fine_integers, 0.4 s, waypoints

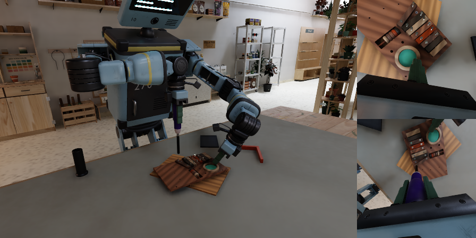R 375 -33 220, 0 0 -100, 98 -18 0, 34. L 490 75 44, -46 -27 -85, -50 86 0, 0. Base. Camera 1022 -445 472, -80 51 -31, 55 83 -3
37548,-3296,21969,-24124,-20100,-5,3399,49042,7527,4426,6765,-25062,1948,0,0,0,0

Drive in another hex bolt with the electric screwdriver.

37627,-3284,22016,-24122,-20095,7,2020,48874,7615,3631,6798,-25083,1861,20,-8,-9,0
